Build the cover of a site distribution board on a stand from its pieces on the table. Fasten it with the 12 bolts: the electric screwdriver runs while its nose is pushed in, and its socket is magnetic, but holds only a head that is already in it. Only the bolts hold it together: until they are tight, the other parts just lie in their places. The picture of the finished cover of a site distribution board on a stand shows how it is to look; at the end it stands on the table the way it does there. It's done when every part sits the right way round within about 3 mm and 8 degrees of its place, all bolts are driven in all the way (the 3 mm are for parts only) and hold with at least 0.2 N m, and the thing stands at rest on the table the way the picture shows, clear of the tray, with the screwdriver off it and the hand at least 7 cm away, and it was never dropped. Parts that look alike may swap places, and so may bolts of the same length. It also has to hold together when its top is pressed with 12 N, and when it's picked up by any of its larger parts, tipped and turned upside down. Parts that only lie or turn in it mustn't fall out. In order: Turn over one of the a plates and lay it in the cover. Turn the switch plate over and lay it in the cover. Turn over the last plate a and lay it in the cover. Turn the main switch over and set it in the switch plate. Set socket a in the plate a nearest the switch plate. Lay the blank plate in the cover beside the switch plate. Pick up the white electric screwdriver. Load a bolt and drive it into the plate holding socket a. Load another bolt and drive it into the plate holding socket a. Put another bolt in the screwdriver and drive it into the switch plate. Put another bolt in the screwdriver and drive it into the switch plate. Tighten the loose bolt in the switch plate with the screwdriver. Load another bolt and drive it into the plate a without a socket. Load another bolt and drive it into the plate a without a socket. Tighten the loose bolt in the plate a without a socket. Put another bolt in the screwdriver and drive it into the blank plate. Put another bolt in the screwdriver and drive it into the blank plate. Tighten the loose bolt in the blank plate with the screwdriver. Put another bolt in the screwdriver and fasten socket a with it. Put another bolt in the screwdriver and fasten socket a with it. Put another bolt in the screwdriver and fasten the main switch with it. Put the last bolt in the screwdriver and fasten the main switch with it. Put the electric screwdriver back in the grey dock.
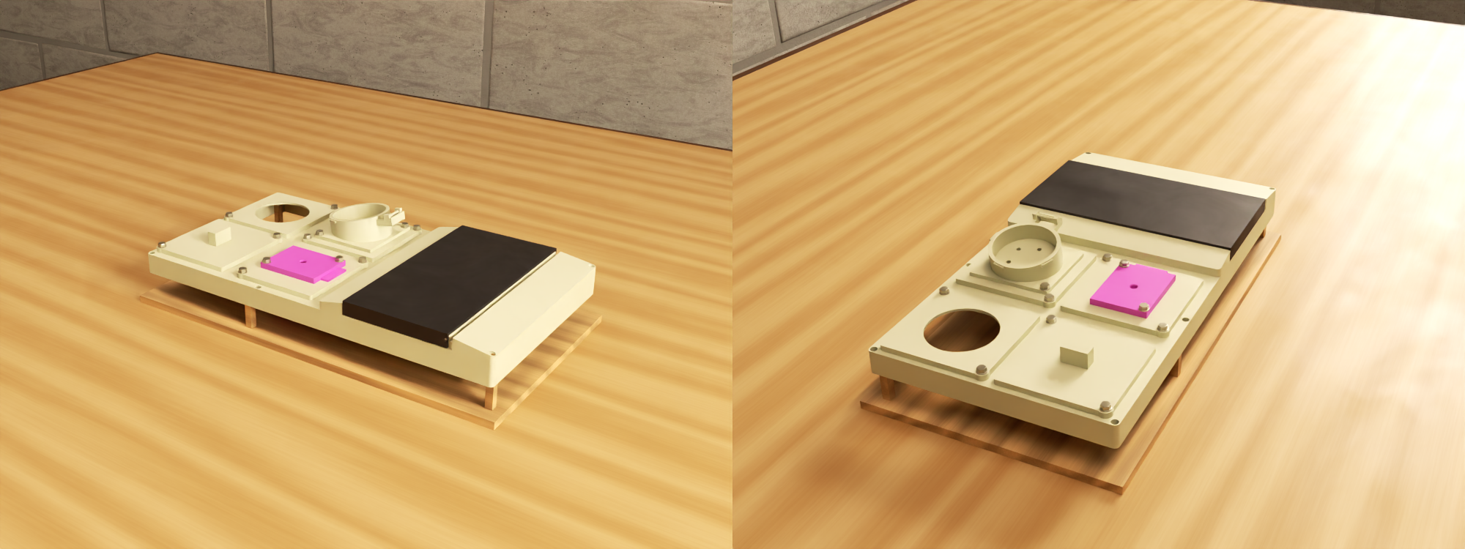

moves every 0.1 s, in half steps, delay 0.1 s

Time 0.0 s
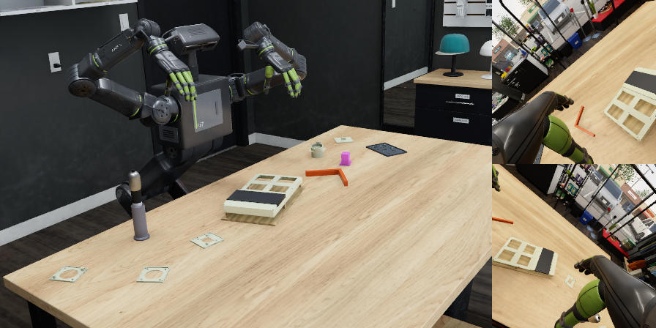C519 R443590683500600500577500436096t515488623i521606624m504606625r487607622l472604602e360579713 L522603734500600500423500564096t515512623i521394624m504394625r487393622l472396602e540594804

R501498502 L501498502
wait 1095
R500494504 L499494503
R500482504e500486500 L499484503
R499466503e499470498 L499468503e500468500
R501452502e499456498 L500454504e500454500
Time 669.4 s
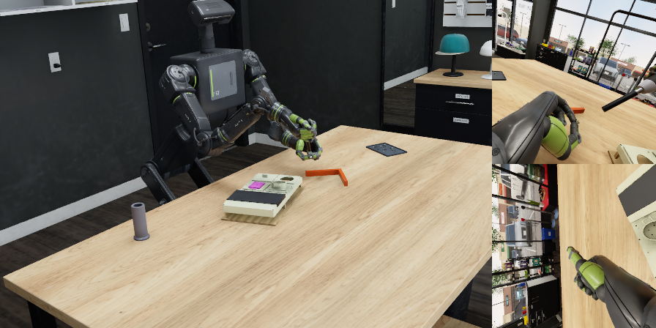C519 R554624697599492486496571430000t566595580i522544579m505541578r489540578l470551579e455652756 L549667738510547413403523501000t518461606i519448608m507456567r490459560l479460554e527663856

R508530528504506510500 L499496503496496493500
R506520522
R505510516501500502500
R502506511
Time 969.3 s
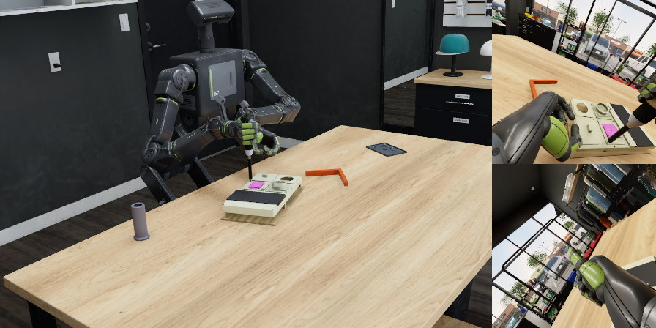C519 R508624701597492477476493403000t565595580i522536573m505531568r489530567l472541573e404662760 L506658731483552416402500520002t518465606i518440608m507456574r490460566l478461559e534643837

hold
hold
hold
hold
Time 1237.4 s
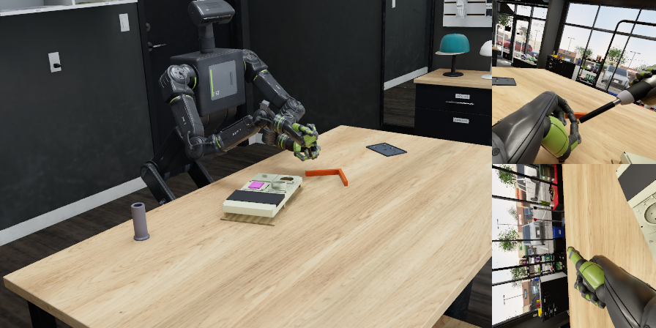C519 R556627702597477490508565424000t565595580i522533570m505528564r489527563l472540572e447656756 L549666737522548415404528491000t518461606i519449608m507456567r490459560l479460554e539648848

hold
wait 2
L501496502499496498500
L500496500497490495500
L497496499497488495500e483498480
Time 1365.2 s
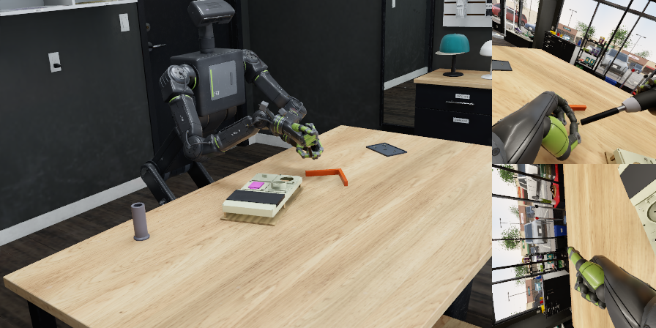C519 R556627703596474491511564424000t565595580i522532567m505528563r489527562l472539572e445656754 L549666738505550414400506498000t518461605i519448608m506456567r490459560l478460554e541650852

L498496501
L500496500
L499496498
L497496499
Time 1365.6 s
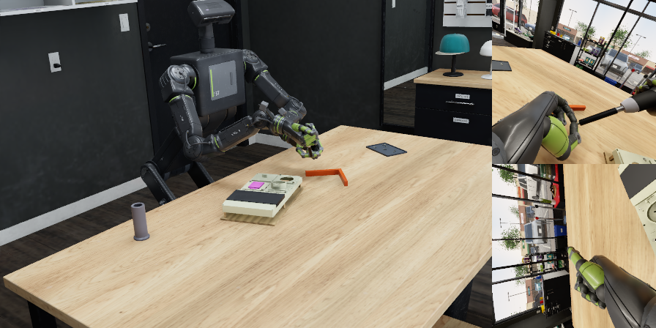C519 R556627703596474491511564424000t565595580i522532567m505528563r489527562l472539572e445656754 L549665737505550414400506498000t518461605i519448608m506456567r490459560l478460554e541650852

L497496502
hold
L500496504
Le506494499
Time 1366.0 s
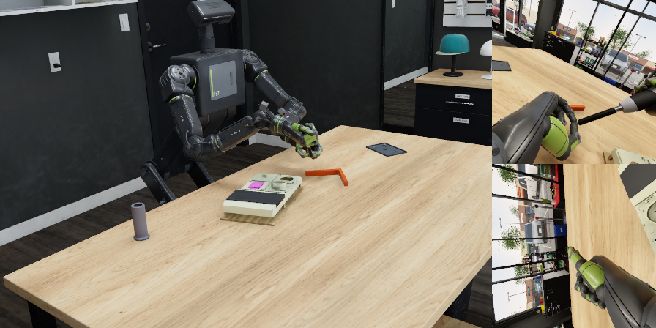C519 R556627703596474492511564424000t565595580i522532567m505528563r489527562l472539572e445656754 L549665737505550414400506498000t518461605i519448608m506456567r490459560l478460554e541650852

L499496503
hold
L498496501
L499498503
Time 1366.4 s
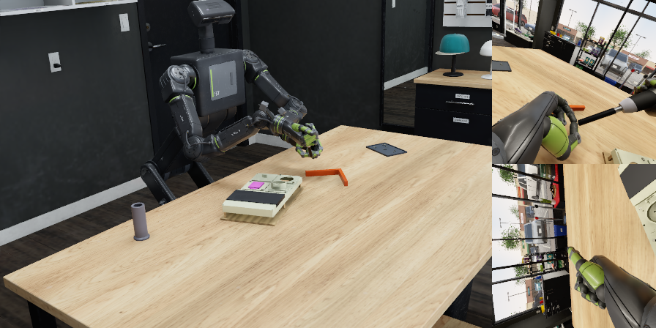C519 R556627703596474491511564424000t565595580i522532567m505528563r489527562l472539572e445656754 L549665737505550414400506498000t517461605i519448608m506456567r490459560l478460554e542649851

L500498504
L500502507
L501504509
L501504509
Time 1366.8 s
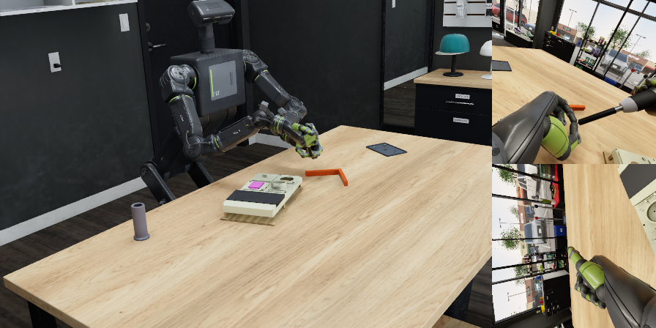C519 R556627703596474491511564424000t565595580i522532567m505528563r489527562l472539572e445656754 L549666738505550414400506498000t517461605i519448608m506456567r490459560l478460554e542650852

hold
L499498503t500499500i500503498
hold
hold
hold
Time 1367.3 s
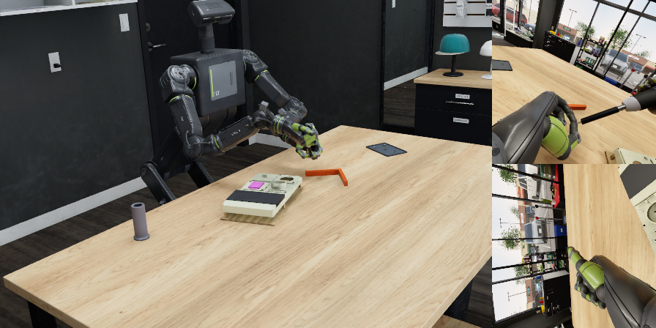C519 R556627703596474491511564424000t565595580i522532567m505528563r489527562l472539572e445656754 L549666738505550414400506498000t518460605i519449608m506456567r490459560l478460554e542650852

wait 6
L502496503
hold
hold
hold
hold
hold
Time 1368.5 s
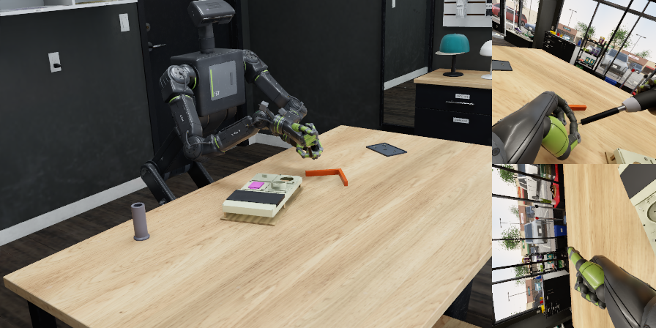C519 R556627703596474491511564424000t565595580i522532567m505528563r489527562l472539572e445656754 L549666738505550414400506498000t518460605i519449608m506456567r490459560l478460554e542650853

hold
hold
hold
hold
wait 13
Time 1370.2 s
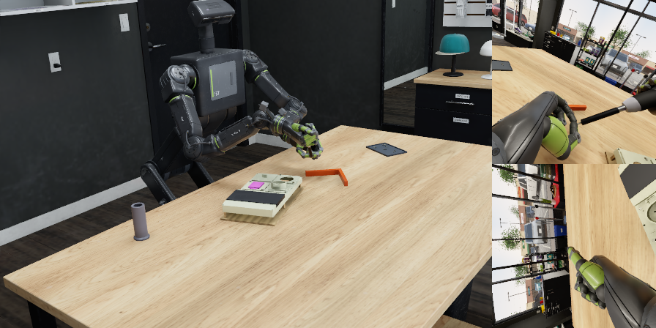C519 R556627703596474491511564424000t565595580i522532567m505528563r489527562l472539572e445656754 L549666738505550414400506498000t518460605i519449608m506456567r490459560l478460554e542650853

hold
hold
hold
hold
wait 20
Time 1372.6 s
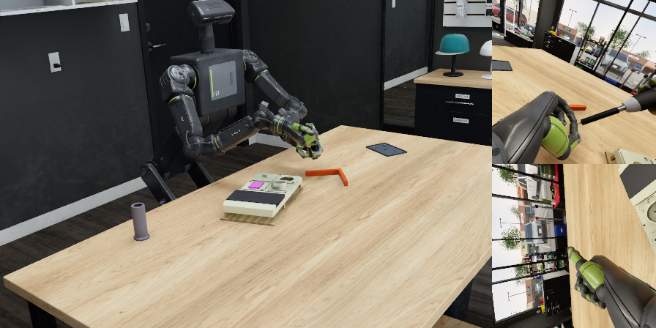C519 R556627703596474491511564424000t565595580i522532567m505528563r489527562l472539572e445656754 L549666738505550414400506498000t518460605i519449608m506456567r490459560l478460554e542650853

hold
hold
hold
hold
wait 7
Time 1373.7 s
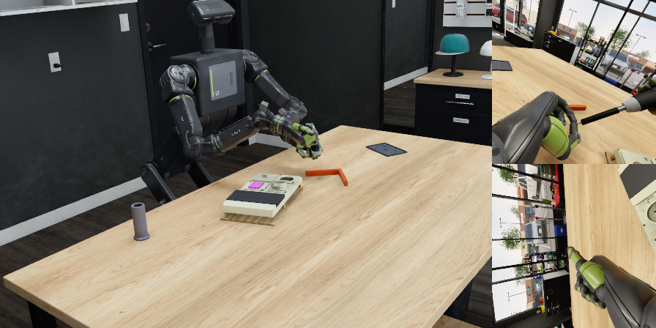C519 R556627703596474491511564424000t565595580i522532567m505528563r489527562l472539572e445656754 L549666738505550414400506498000t518460605i519449608m506456567r490459560l478460554e542650853

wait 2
Li500501499m500500501r500500501l501500501
Lt500502501i500496500m500501503r500500502l500500502
Lt500505501i499493500m500501505r500502504
Li499493500m500499504l500500502
Lm500500502r500501503
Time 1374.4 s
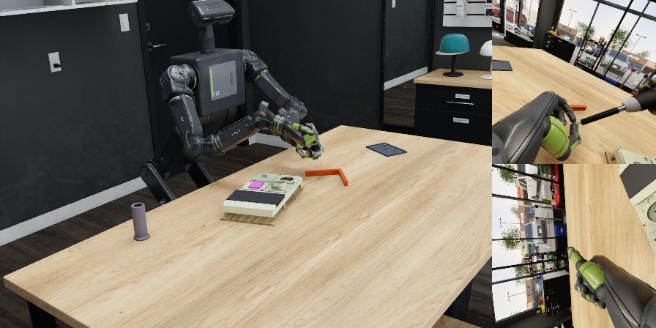C519 R556627703596474491511564424000t565595580i522532567m505528563r489527562l472539572e445656754 L549666738505550414400506498000t517463606i519444607m506457571r490460563l478460556e542650853

Lm500500502l500500502
R498494501 L499496506
R496490498 L498496508m500500502r500499501
R489482493497502502500 L497498514l501501502
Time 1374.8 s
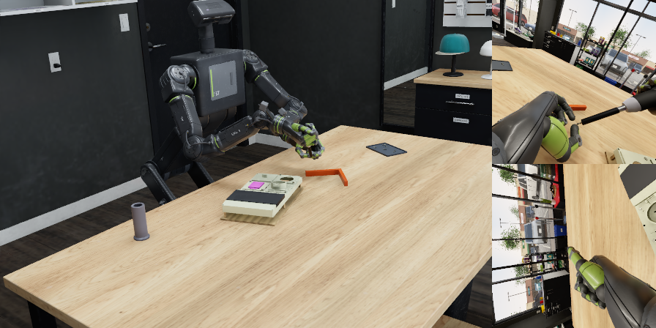C519 R555626702596474491511564424000t565595580i522532567m505528563r489527562l472539572e445656754 L549666739505550414400506498001t517465606i518441608m506456574r490460565l478460558e542650853

R482474490489502505500 L496498517501500502500
R469468491477504509500 L485498507502502503500l500501501
R455466492467508511500 L471498494506506506500
R442466498459510513500 L452496475508508509500
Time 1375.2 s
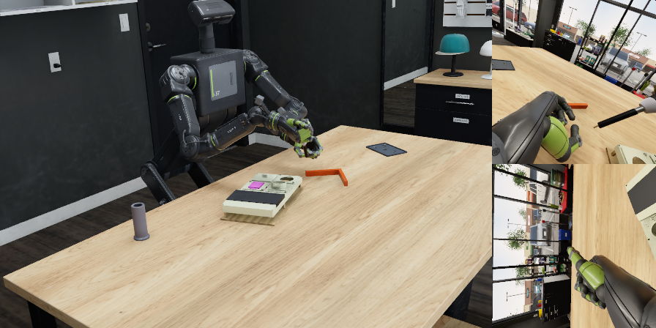C519 R550621700597477492506554416000t565595580i522532567m505528563r489527562l472539572e442655751 L547666740503552414400504499001t517465606i518441608m506456574r490460566l479461560e542651854

R432468504453510515500e441504487 L442494458509508511500e474484450
R427468507449512517500 L435494448511508510500e471472438
R429470511449512517500 L434494446511508510500e480454433
R439474512455510514500 L440494452509508511500e487442437
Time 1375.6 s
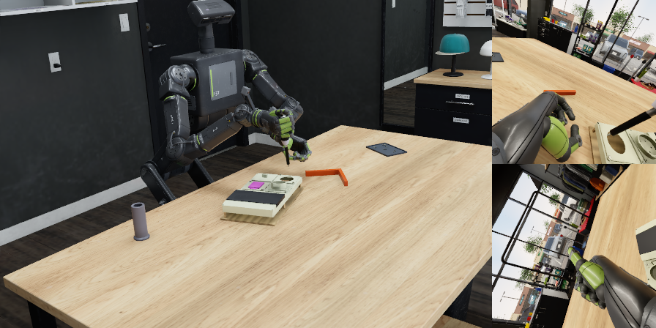C519 R535615700598485490494521402000t565595580i522532567m505528563r489527562l472539572e430656749 L534666730493558419400496506001t517465606i518441608m506456574r490460566l478461560e537647844

R452484510461508512500 L450492460508508509500e490442445
R469496510470506509500 L464492473507506507500e490454461
R481510507483504506500 L477496486
R490518504492502502500 L488496496e494486487
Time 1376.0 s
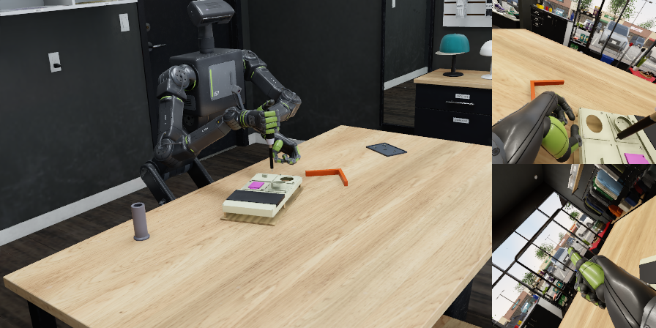C519 R525615701599491488487493401000t565595580i522532567m505528563r489527562l472539572e418657750 L523665722486561422401490510001t517465606i518441608m506456574r490460566l478461560e534636832

R496522505 L496498500501500502500
R499518503
R501512502
R501504502
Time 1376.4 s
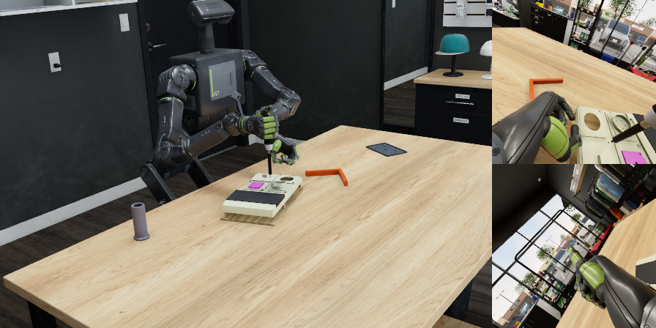C519 R525619701599490488487492401000t565595580i522532567m505528563r489527562l472539572e417660753 L523665722486562423401489510001t517465606i518441608m506456574r490460566l478461560e534634832

R501498502
hold
hold
hold
hold
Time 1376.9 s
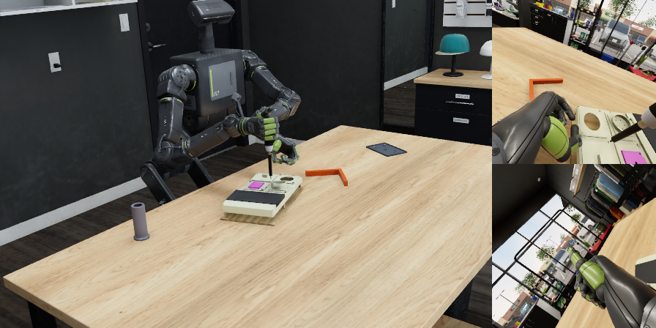C519 R525619701599490488487492401000t565595580i522532567m505528563r489527562l472539572e418660753 L523665722485562423401489510001t517465606i518441608m506456574r490460566l478461560e534634832

hold
hold
hold
hold
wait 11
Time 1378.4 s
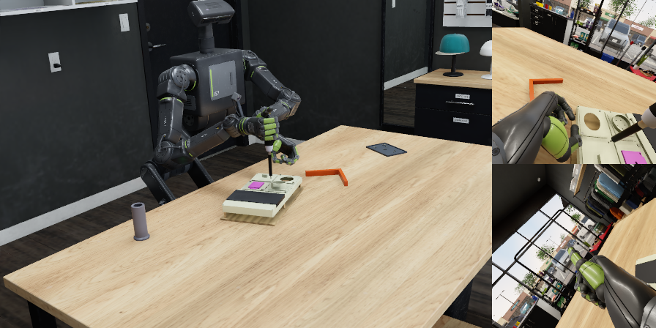C519 R525619701599490488487492401000t565595580i522532567m505528563r489527562l472539572e418660753 L523665722485562423401489510001t517465606i518441608m506456574r490460566l478461560e534634832

hold
hold
hold
hold
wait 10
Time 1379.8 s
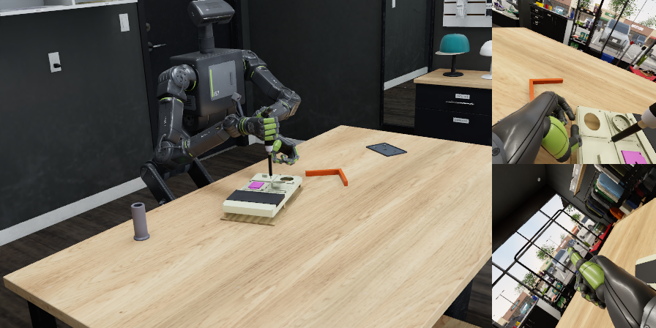C519 R525619701599490488487492401000t565595580i522532567m505528563r489527562l472539572e418660753 L523665722485562423401489510001t517465606i518441608m506456574r490460566l478461560e534634832

hold
hold
hold
hold
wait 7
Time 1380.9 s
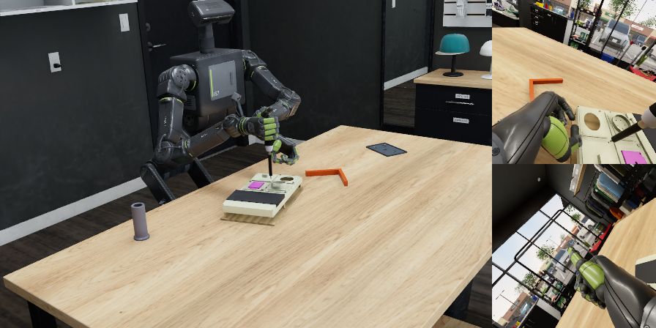C519 R525619701599490488487492401000t565595580i522532567m505528563r489527562l472539572e418660753 L523665722485562423401489510001t517465606i518441608m506456574r490460566l478461560e534634832

hold
hold
hold
hold
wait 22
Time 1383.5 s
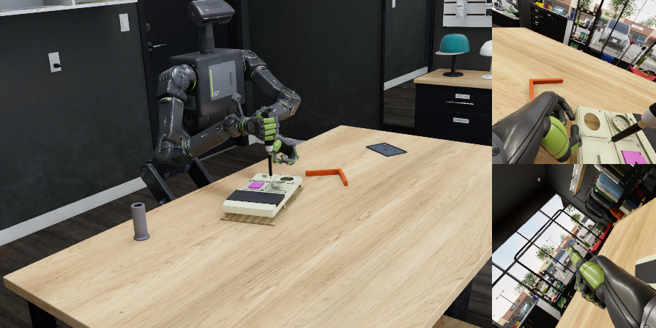C519 R525619701599490488487492401000t565595580i522532567m505528563r489527562l472539572e418660753 L523665722485562423401489510001t517465606i518441608m506456574r490460566l478461560e534634832

hold
hold
hold
hold
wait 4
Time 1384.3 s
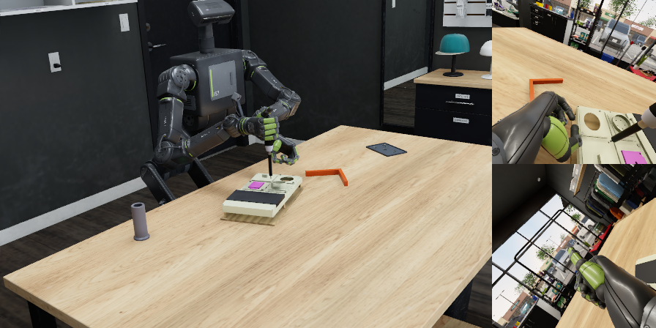C519 R525619701599490488487492401000t565595580i522532567m505528563r489527562l472539572e418660753 L523665722485562423401489510001t517465606i518441608m506456574r490460566l478461560e534634832

hold
hold
hold
hold
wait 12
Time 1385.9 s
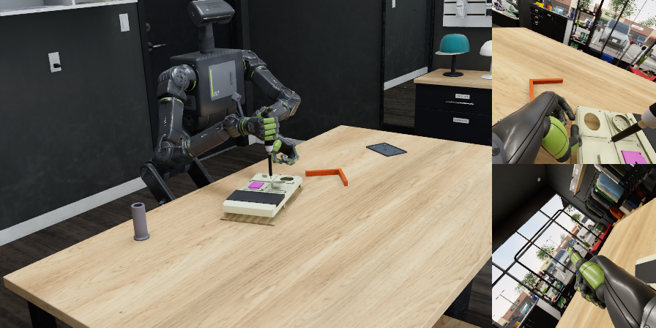C519 R525619701599490488487492401000t565595580i522532567m505528563r489527562l472539572e418660753 L523665722485562423401489510001t517465606i518441608m506456574r490460566l478461560e534634832

hold
hold
hold
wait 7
R500500504
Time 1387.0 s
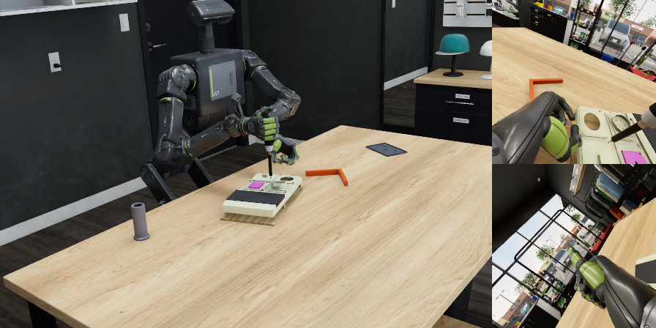C519 R525619701599490488487492401000t565595580i522532567m505528563r489527562l472539572e418660753 L523665722485562423401489510001t517465606i518441608m506456574r490460566l478461560e534634832

R502502503
R501502502
R499502503
R499504503
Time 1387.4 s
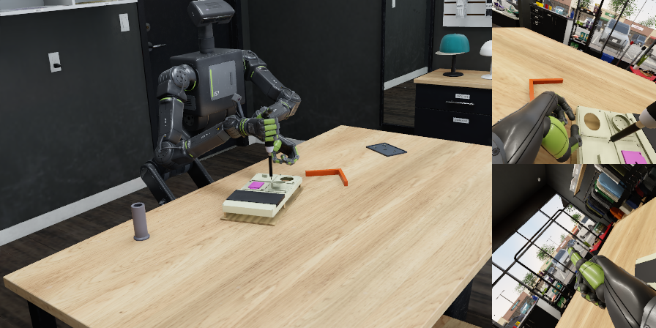C519 R525621701599490488487492401000t565595580i522532567m505528563r489527562l472539572e418661754 L523665722485562423401489510001t517465606i518441608m506456574r490460566l478461560e534634832

R499502503
R499500503
hold
R499498503
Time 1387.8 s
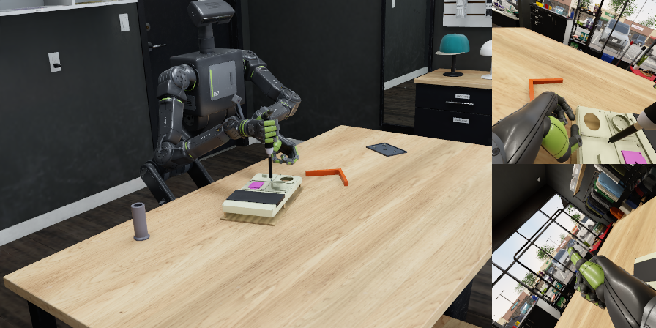C519 R525622701599490488487492401000t565595580i522532567m505528563r489527562l472539572e418661755 L523665722485562423401489510001t517465606i518441608m506456574r490460566l478461560e534634832

hold
R500498504
R500500504
hold
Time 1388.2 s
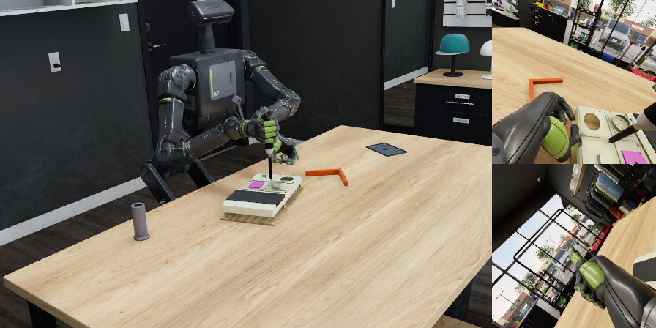C519 R525622701599490488487492401000t565595580i522532567m505528563r489527562l472539572e418661755 L523665722485562423401489510001t517465606i518441608m506456574r490460566l478461560e534634832

R501500502498500501500
hold
R499498503
hold
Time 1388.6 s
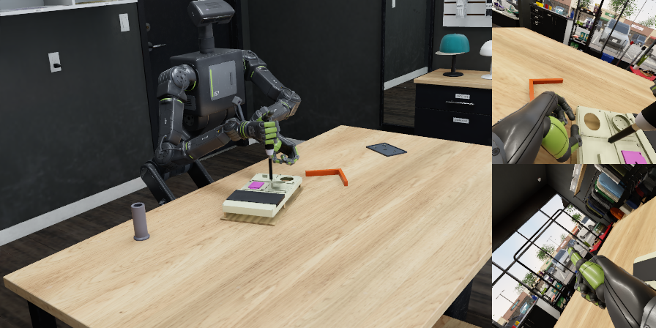C519 R526623701599490488487492401000t565595580i522532567m505528563r489527562l472539572e418662756 L523665722485562423401489510001t517465606i518441608m506456574r490460566l478461560e534634832

hold
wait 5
R500496504e499496494
R501496506
hold
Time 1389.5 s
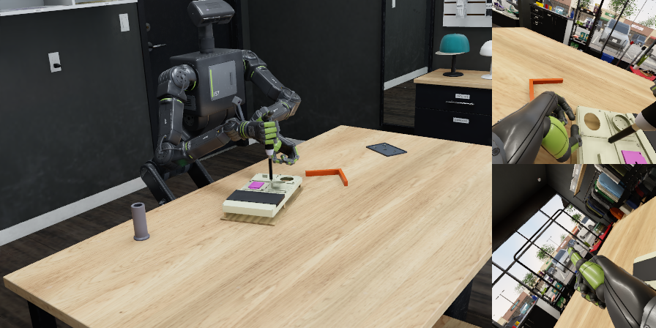C519 R526623701599490488487492401000t565595580i522532567m505528563r489527562l472539572e418662755 L523665722485562423401489510001t517465606i518441608m506456574r490460566l478461560e534635832

R500496507
hold
R499498503
hold
R500498500
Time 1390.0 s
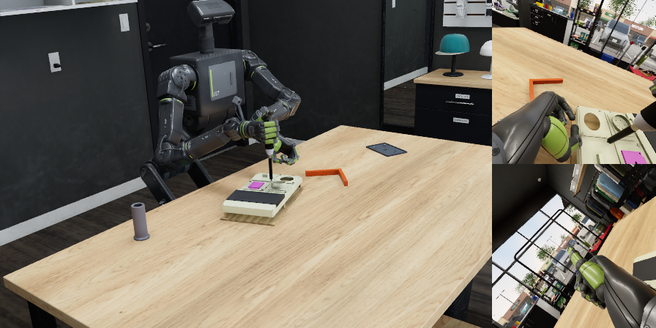C519 R526623701599490488487492401000t565595580i522532567m505528563r489527562l472539572e418662755 L523665722485562423401489510001t517465606i518441608m506456574r490460566l478461560e534635832

R500498500t499500500
R498500501
R499500503
R499502503
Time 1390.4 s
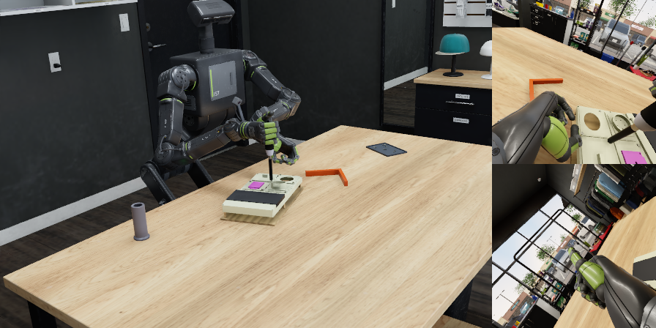C519 R526623701599490488487492401000t564596580i522532567m505528563r489527562l472539572e418662756 L523665722485562423401489510001t517465606i518441608m506456574r490460566l478461560e534635832

R499502503
R499496503
hold
hold
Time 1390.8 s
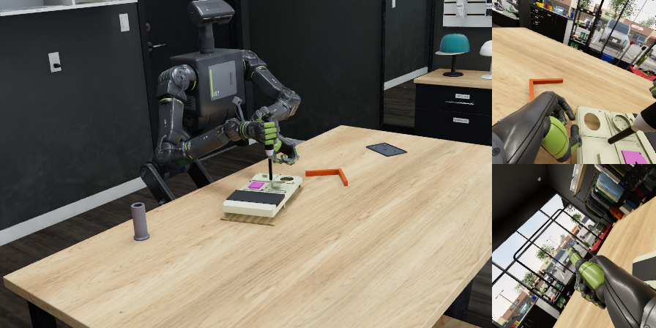C519 R525623701599491488487492401000t564596580i522532567m505528563r489527562l472539572e418662755 L523665722485562423401489510001t517465606i518441608m506456574r490460566l478461560e534635832

hold
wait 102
R499494503
R499492503
R500490504
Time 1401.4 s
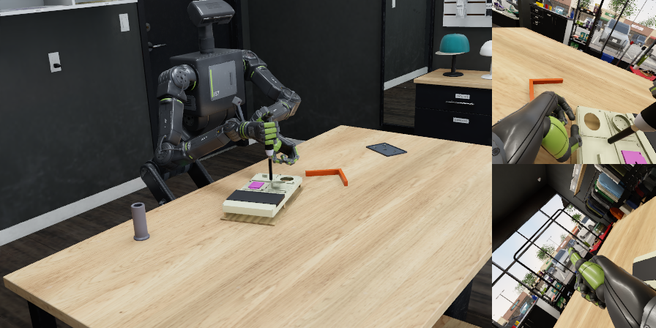C519 R525623701599490488487492401000t564596580i522532567m505528563r489527562l472539572e418662755 L523665722485562423401489510001t517465606i518441608m506456574r490460566l478461560e534635832

hold
R500496504
hold
R499496506
hold
